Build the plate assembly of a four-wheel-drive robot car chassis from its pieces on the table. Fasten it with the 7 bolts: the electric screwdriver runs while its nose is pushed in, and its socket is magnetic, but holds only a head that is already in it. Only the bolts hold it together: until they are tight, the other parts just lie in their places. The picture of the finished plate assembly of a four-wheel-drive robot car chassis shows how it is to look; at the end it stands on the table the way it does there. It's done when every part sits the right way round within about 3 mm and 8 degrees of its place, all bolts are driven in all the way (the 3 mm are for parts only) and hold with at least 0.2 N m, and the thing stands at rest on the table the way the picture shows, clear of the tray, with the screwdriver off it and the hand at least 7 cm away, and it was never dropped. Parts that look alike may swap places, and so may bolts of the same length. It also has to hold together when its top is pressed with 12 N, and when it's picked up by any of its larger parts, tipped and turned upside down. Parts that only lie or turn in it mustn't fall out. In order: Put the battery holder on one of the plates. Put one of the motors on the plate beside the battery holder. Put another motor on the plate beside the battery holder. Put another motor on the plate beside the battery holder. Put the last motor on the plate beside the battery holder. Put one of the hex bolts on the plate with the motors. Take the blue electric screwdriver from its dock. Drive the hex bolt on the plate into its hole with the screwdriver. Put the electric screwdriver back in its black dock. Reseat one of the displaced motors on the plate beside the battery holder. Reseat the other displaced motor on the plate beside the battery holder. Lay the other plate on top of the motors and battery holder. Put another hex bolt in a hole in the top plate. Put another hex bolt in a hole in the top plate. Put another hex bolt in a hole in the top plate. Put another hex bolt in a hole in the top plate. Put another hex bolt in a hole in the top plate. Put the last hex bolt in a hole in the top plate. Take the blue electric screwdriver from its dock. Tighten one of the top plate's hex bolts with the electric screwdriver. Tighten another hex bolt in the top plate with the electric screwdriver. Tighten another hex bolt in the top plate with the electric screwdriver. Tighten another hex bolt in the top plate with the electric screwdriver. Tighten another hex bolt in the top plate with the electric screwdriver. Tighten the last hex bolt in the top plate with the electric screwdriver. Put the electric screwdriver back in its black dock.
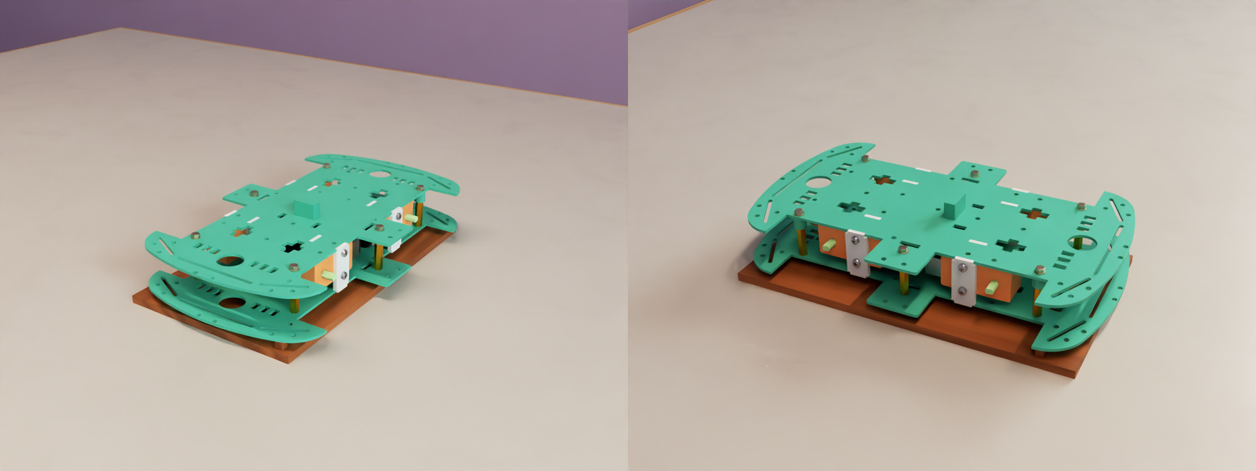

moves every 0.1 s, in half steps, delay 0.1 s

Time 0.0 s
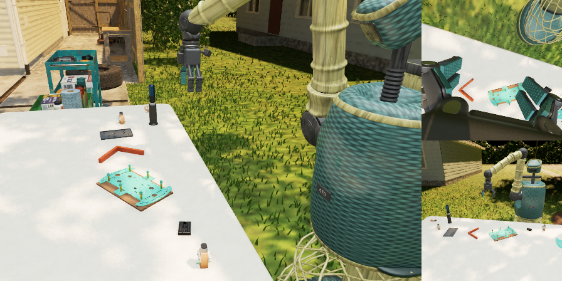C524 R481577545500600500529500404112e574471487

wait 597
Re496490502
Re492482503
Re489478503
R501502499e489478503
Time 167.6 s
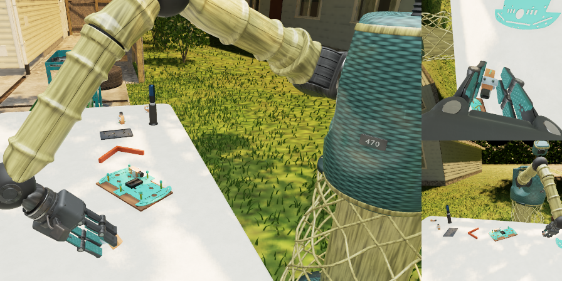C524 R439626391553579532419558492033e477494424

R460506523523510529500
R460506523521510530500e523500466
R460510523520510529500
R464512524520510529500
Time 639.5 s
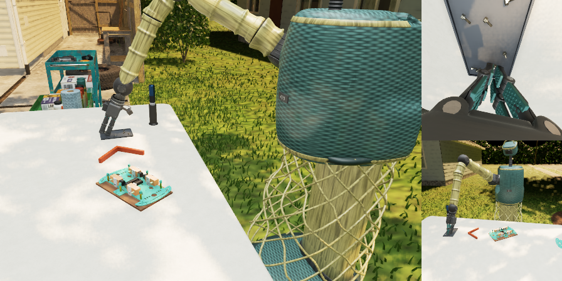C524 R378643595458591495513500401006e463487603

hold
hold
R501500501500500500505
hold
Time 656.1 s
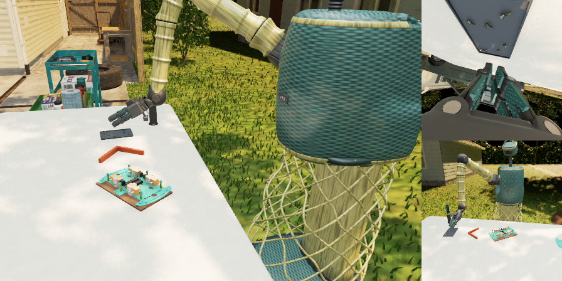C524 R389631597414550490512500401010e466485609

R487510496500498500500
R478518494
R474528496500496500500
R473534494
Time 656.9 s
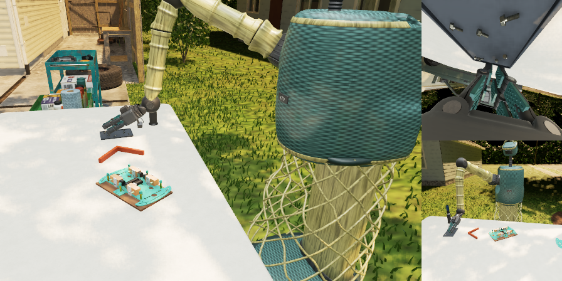C524 R381641596414550488514500401010e460496608

R501506499
R503502500
hold
R501500499500498500490
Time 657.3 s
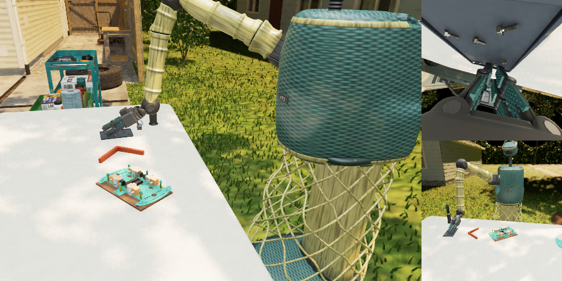C524 R381642596414550488514500401010e460497608

hold
hold
hold
hold
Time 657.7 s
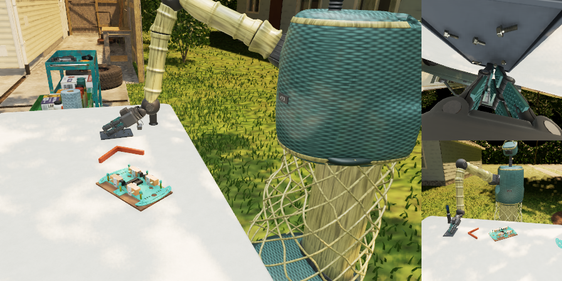C524 R381642596414550487515500401006e460497609

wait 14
R500494500
R501486499
R504472496501500499500
R505460491503500497500
R509454481508496494500
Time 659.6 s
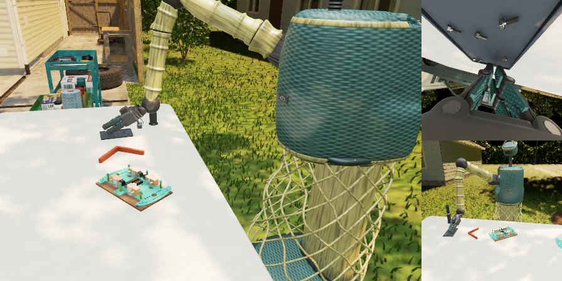C524 R382640596414550487515500401006e461494609

R516456471514490491500
R524466459519488485500
R527476449522486482500
R531482445525484482500
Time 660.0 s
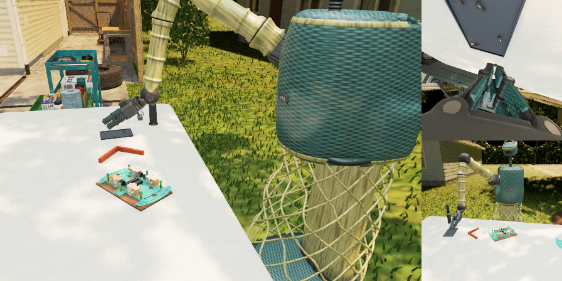C524 R386630588420559487523510403006e466480595

R534486442526482480500
R537486442525482479500
R535488440525480479500
R535490440525478479500
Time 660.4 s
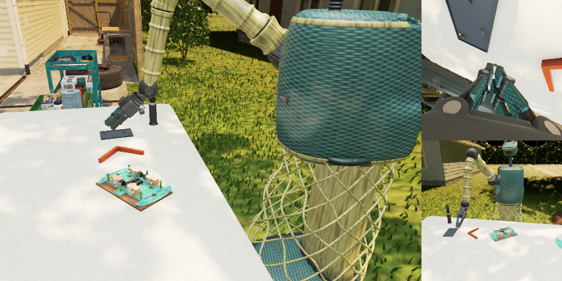C524 R393627576431572489537522410006e471471574

R534492442522478479500
R534492445522476479500
R534494445520476481500
R533494440518476481500
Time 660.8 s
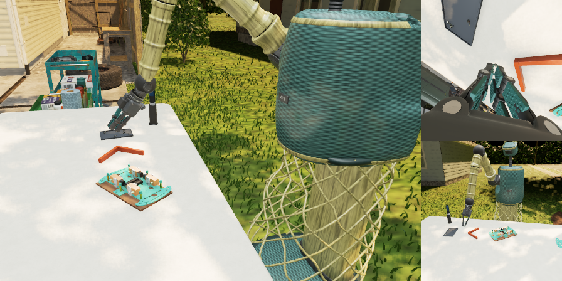C524 R401626564444583491556530423006e476465561

R533496438518474481500
R533496438518472481500
R534496439518472481500
R535496438515472481500
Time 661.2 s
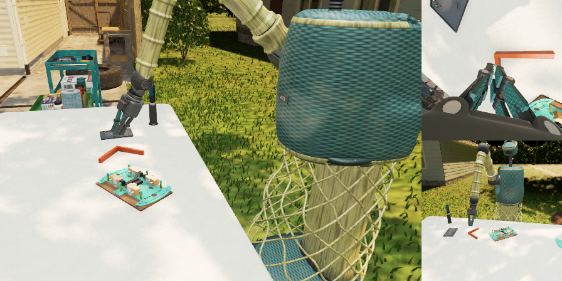C524 R408625551458590493574530439006e481462555

R538496435513470482500
R540498436512468484500
R540498436512468484500
R539498433512468484500
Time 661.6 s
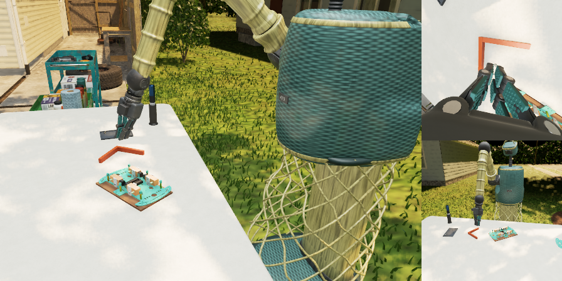C524 R416625537471595495588525461006e482460554

R542496430511468485500
R542500430508468485500
R539502433506468487500
R538504435506466487500
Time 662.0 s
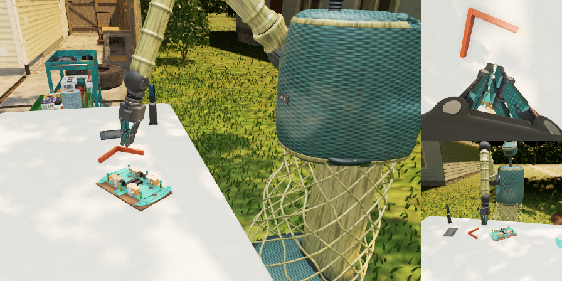C524 R425624522482598497597517485006e482461554

R541504434505464488500
R544502431505466491500
R545502430505466491500
R543504426505464491500
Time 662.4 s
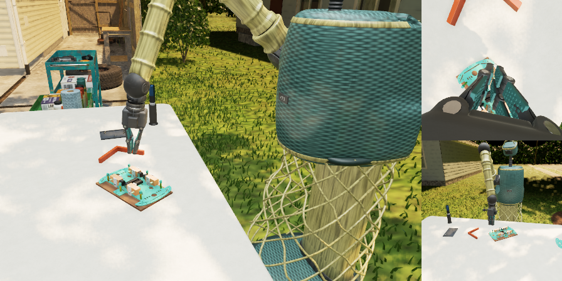C524 R433625508490599499599510511006e480463552

R540506426502464491500
R539508427501464493500
R539508427503464494500
R542510424501464496500
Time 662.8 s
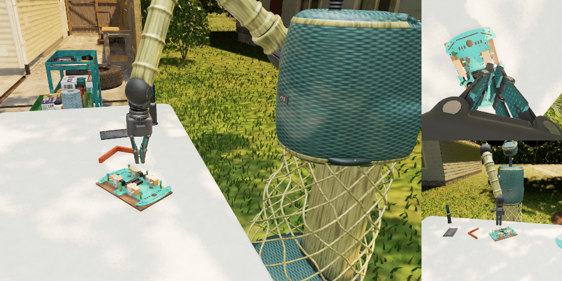C524 R442626492496600499593504538006e478468548

R542512424501464496500
R540512426500464497500
R543512429500464497500
R541514432500466497500
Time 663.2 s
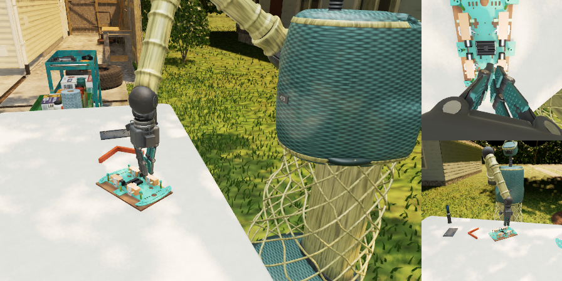C524 R451629476499600500579501561006e477473540

R538520437500468497500
R528526452499474499500
R518528465500482500500
R510526480500492500500
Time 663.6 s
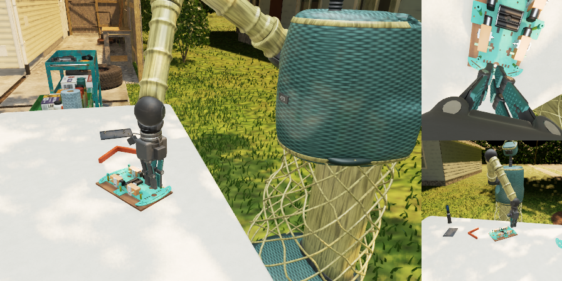C524 R458634464500600500564500577006e475479532

R504522493
R500514500
hold
hold
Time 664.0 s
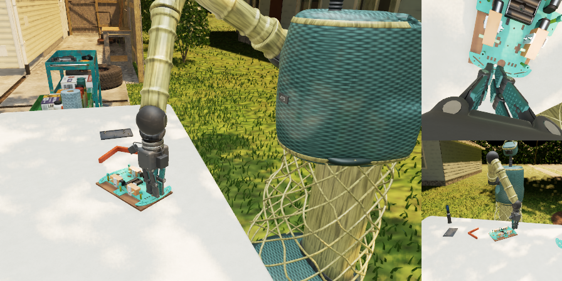C524 R459638462500600500562500578006e475482530

hold
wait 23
R499502499
R497508500
R496512502e489514503
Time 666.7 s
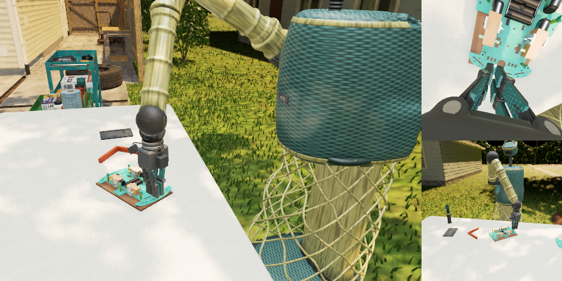C524 R458638462500600500562500578006e474482530

R494514503
R496514504
R499510501
R500506500
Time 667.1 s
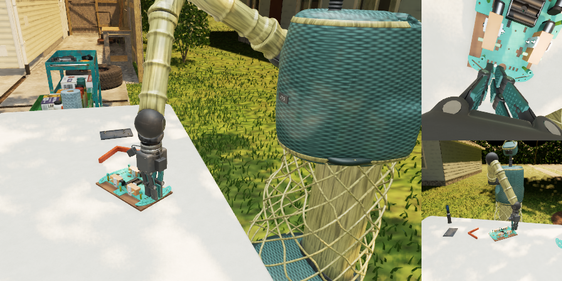C524 R457641463500600500562500578006e473485530

hold
hold
R500500500
R500502500
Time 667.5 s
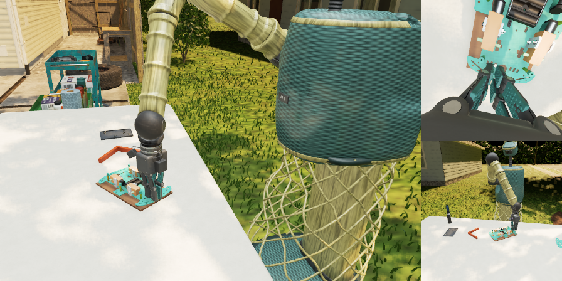C524 R457641463500600500562500578006e473485530

R499502501
R499502501
R500502500
R501504499
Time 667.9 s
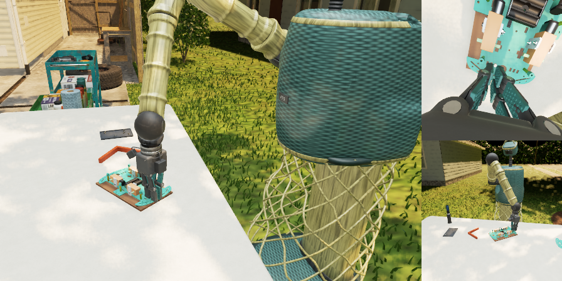C524 R457642463500600500562500578006e472485530

R503504500
R503504500
hold
hold
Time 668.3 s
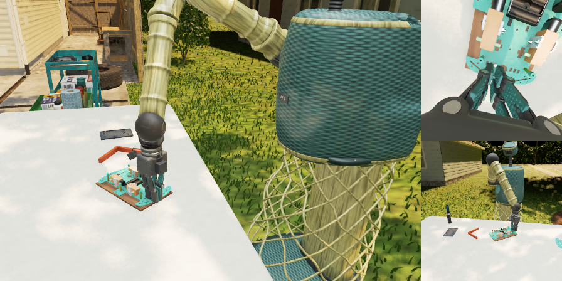C524 R457643463500600500562500578006e473486529

hold
hold
R500500500500500500514
R500500500500500500505
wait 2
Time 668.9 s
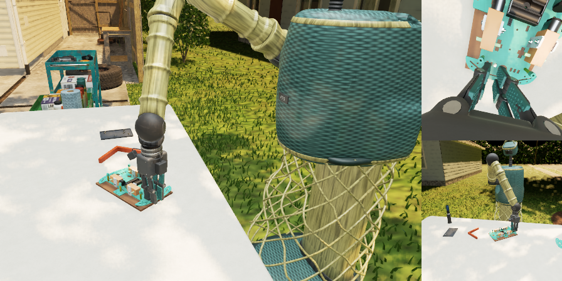C524 R457643463500600500562500578011e473486529

hold
hold
hold
hold
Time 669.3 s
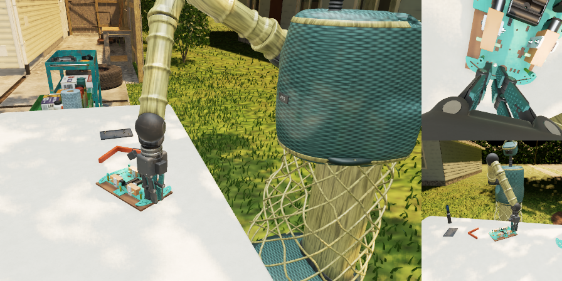C524 R457643463500600500562500578011e473486529

hold
hold
hold
hold
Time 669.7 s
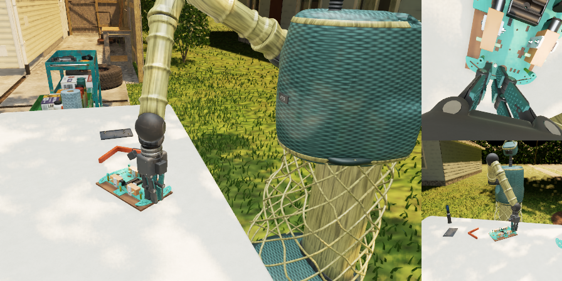C524 R457643463500600500562500578011e473486529

hold
hold
hold
hold
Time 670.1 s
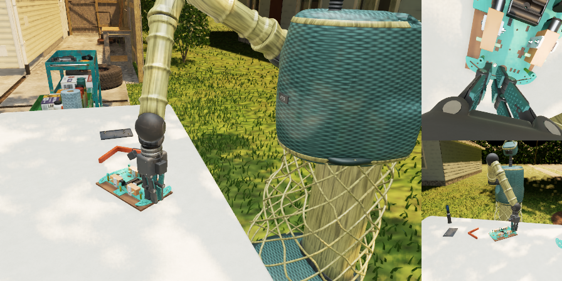C524 R457643463500600500562500578011e473486529

hold
hold
hold
hold
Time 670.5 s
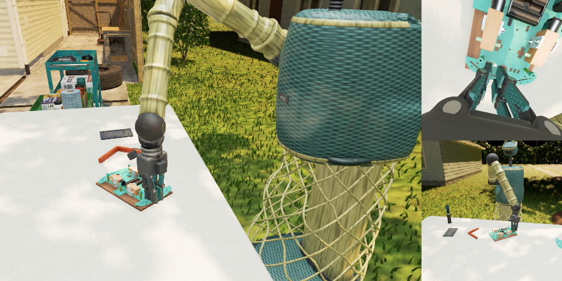C524 R457643463500600500562500578011e473486529

hold
hold
hold
hold
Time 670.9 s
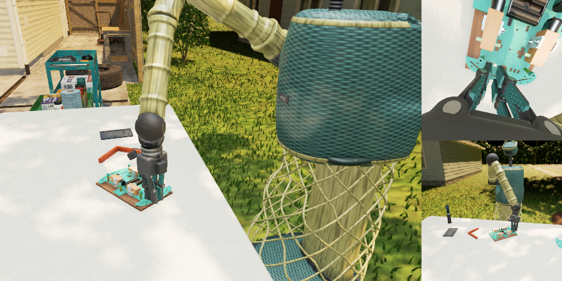C524 R457643463500600500562500578011e473486529

hold
hold
hold
hold
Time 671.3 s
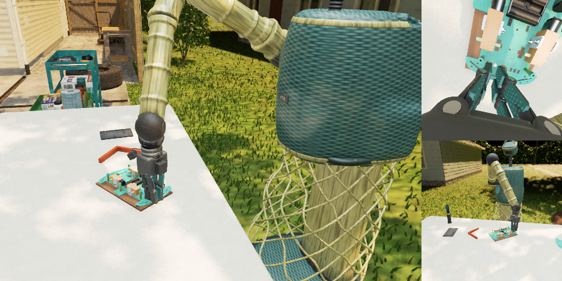C524 R457643463500600500562500578011e473486529

hold
hold
hold
hold
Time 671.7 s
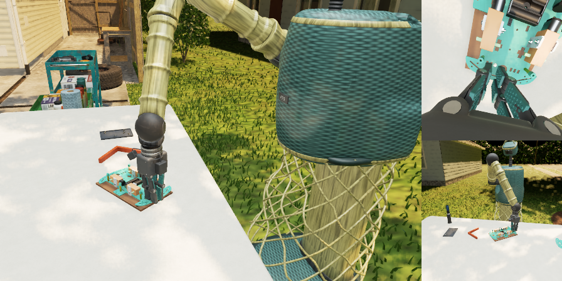C524 R457643463500600500562500578011e473486529

hold
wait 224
R500498500
R501492499
R501482501
